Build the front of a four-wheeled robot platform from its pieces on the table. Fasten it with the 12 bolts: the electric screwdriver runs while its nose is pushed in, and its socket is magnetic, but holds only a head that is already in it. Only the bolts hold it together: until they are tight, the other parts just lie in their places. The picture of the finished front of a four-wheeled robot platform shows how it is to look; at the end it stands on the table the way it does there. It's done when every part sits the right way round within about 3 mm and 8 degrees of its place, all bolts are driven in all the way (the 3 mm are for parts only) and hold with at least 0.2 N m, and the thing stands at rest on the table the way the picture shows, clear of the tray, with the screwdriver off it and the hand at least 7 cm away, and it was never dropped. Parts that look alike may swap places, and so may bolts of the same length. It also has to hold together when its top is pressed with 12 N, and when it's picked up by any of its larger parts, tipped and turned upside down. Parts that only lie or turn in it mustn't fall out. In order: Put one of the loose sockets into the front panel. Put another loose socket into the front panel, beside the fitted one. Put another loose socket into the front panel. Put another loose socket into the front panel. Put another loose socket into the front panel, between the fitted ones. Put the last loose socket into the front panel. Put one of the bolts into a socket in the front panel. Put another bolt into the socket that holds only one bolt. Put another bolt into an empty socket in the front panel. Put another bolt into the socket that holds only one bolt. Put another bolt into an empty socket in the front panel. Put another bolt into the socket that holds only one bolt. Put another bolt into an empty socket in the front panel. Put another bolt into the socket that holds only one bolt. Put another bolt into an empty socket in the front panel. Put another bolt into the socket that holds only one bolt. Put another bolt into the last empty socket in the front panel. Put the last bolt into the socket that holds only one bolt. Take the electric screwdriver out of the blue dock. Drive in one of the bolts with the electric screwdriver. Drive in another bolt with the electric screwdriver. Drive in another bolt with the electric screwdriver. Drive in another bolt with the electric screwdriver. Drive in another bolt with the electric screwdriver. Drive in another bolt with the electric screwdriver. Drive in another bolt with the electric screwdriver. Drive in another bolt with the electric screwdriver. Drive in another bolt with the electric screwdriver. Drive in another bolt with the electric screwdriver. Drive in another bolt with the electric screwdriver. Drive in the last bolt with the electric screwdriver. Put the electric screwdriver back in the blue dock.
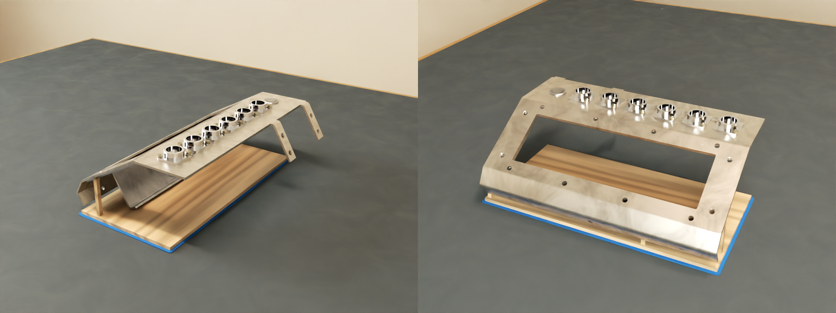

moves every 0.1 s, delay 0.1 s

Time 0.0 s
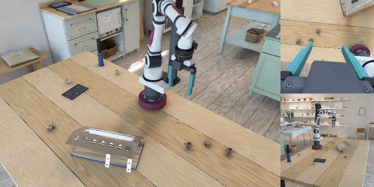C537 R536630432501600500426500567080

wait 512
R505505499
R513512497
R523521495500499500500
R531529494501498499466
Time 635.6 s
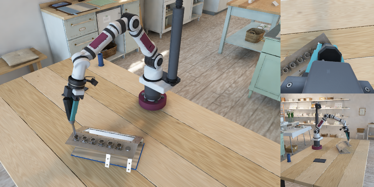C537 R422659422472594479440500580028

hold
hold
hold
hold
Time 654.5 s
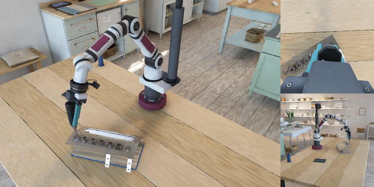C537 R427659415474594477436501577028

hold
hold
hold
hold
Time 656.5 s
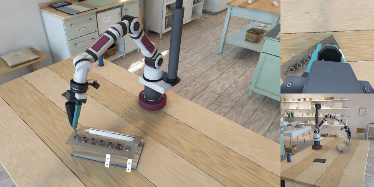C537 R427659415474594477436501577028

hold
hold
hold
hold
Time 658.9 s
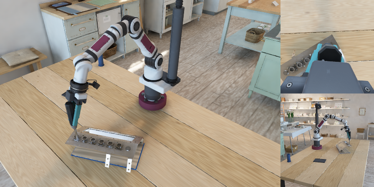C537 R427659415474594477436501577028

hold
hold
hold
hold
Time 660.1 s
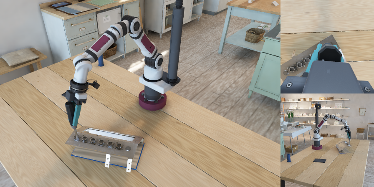C537 R427659415474594477436501577028

hold
hold
hold
hold
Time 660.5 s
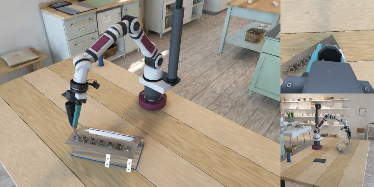C537 R427659415474594477436501577028

hold
hold
hold
hold
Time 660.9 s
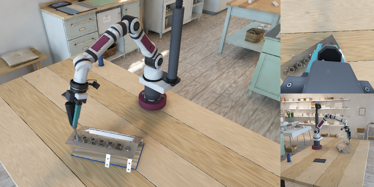C537 R427659415474594477436501577028

hold
hold
hold
hold
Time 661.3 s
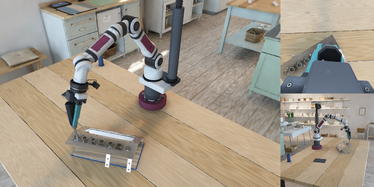C537 R427659415474594477436501577028

hold
hold
hold
hold
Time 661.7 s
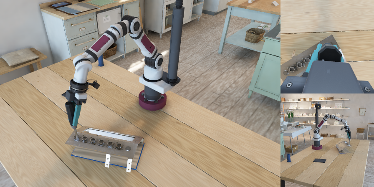C537 R427659415474594477436501577028

hold
hold
hold
hold
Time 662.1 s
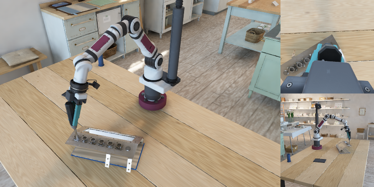C537 R427659415474594477436501577028

hold
hold
hold
R500503500
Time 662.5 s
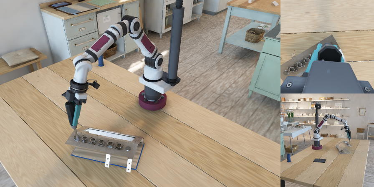C537 R427659415474594477436501577028

R500495500
R501488502500500500500
R503487511494500499500
R505488520490500497500
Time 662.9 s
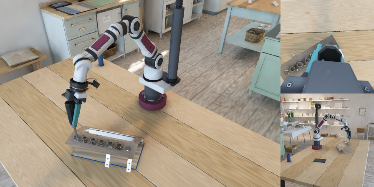C537 R427656415474594476436502577028

R505493523488499497500
R505497522489499498500
R504499518491500498500
R503499515492500499500
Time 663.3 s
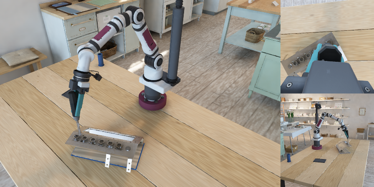C537 R429654424477589460436517575028

R504500512494499499500
R504500510495500499500
R503500506
hold
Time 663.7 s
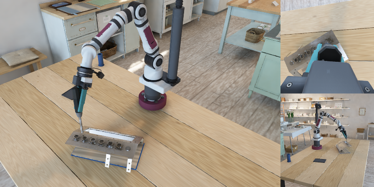C537 R430654429478585452436524573028

hold
hold
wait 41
R500500500
R500502499
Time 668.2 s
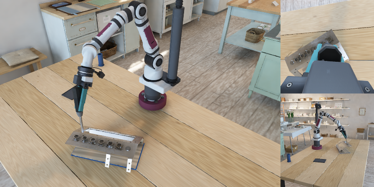C537 R430654429478585452436524573028

R500504498
R500505498
R501505498
R501504498
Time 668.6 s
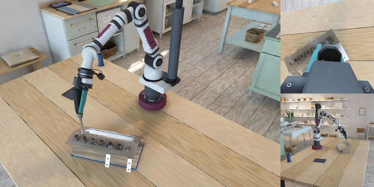C537 R430656428478585453436524573028

R501503499
R500502500499500500500
hold
R500500501
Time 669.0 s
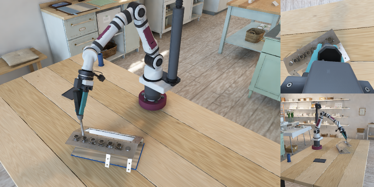C537 R430657428478585452436525573028

R500500502
R500500502
hold
R500500501
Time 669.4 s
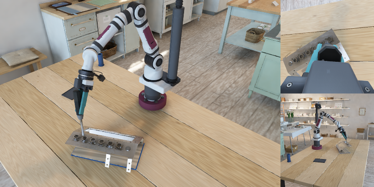C537 R430658429478585452436525573028

R500500500501499500500
R500500498503499500500
R501500497504500501500
R501500496504500501500
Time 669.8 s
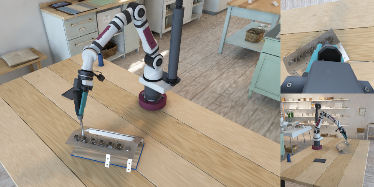C537 R430658428478586454435523573028

R501499496504500501500
R501498496504500501500
R501498496504500501500
R501499495504500501500
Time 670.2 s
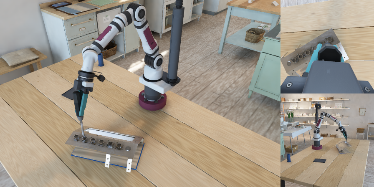C537 R431657426477588459435517574028

R501499495504500501500
R501499495504500501500
R501499495504500501500
R502500494504500501500
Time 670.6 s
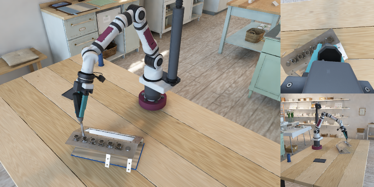C537 R431657424476591465435511575028

R501500494503500500500
R501500494503500500500
R501500495503500501500
R502500494503500501500
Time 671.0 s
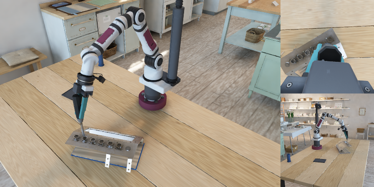C537 R432657422474592471435506576028

R501500494503499500500
R501500494503499500500
R501501496502500500500
R501502498
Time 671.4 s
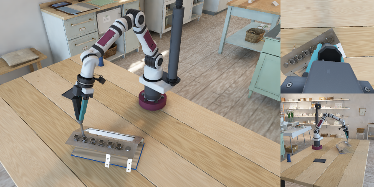C537 R432657420473594477435500576028

R501503500
R501503500
R500504500
R500505500
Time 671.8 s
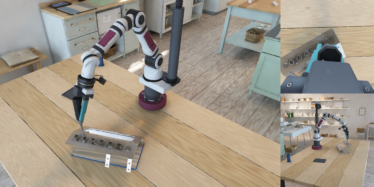C537 R432657420473593477435500576028

R500505499500500499500
R501505500
R501505500
hold
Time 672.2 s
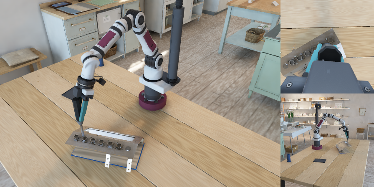C537 R432658420473593476435500576028

R500505500
hold
R500504501
hold
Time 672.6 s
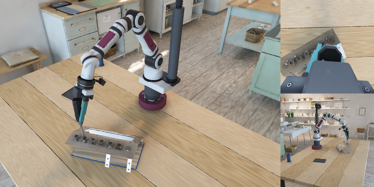C537 R432658420473593476435500576028

R500504501
hold
hold
R500504500
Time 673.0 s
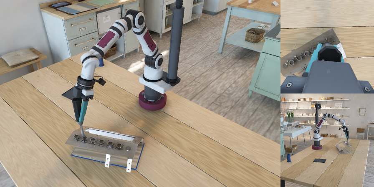C537 R432658420473593476435501576028

hold
hold
R500504501
hold
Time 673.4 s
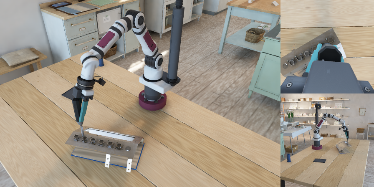C537 R432658420473593476435501576028

R500504501
hold
hold
R501504501
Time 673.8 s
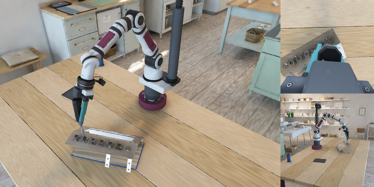C537 R432659420473593476435501576028

hold
hold
hold
hold
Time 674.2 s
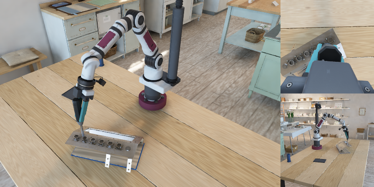C537 R432659420473593476435500576028

hold
hold
hold
R501504501
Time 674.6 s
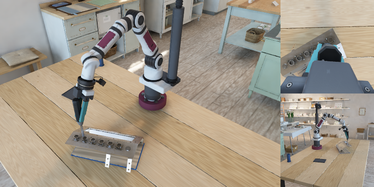C537 R432659420473593476435500576028

R501505501
hold
hold
hold
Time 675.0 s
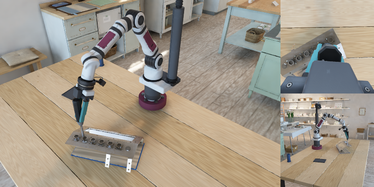C537 R432659420473593476435500576028

hold
hold
hold
hold
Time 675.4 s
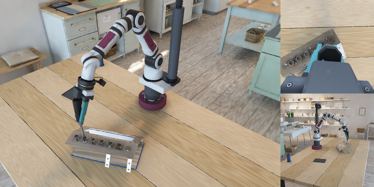C537 R432659420473593476435500576028

hold
hold
hold
hold
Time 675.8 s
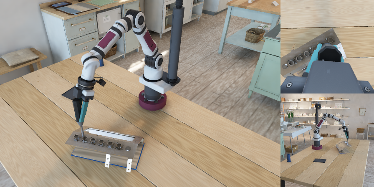C537 R432659420473593476435500576028

hold
hold
hold
hold
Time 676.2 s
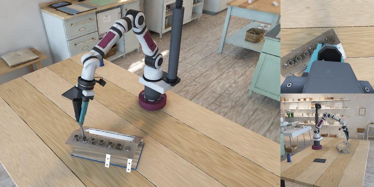C537 R432659420473593476435500576028

hold
hold
hold
hold
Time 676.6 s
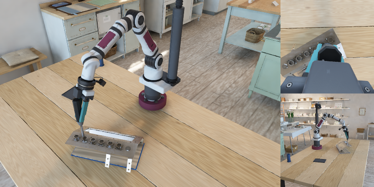C537 R432659420473593476435500576028

hold
hold
hold
hold
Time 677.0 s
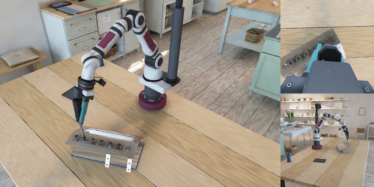C537 R432659420473593476435500576028

hold
hold
hold
hold
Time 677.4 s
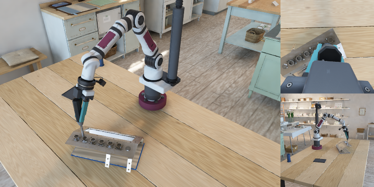C537 R432659420473593476435500576028

hold
hold
hold
hold
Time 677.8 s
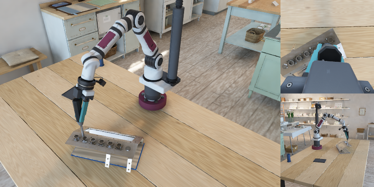C537 R432659420473593476435500576028

hold
hold
hold
hold
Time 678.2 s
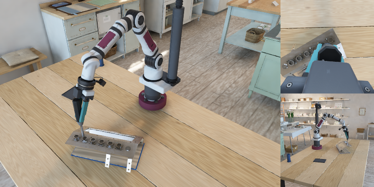C537 R432659420473593476435500576028

hold
hold
hold
hold
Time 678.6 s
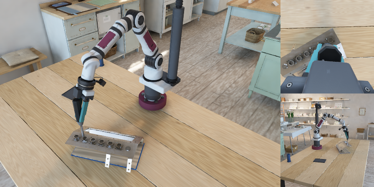C537 R432659420473593476435500576028

R500500501
R500492501
R502487497502500500500
R507485488505500501500
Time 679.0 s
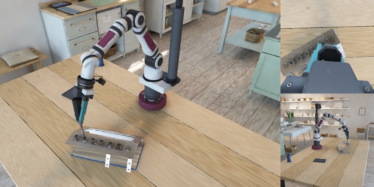C537 R432656420473594477435500576028

R510490478508500503500
R512494470511500505500
R512497470511499505500
R511499476507499504500
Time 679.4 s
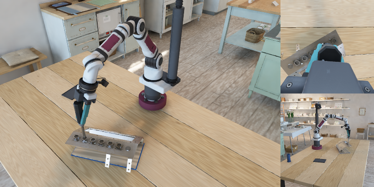C537 R437653409468594492435485574028

R508500485504499502500
R504499493
hold
hold
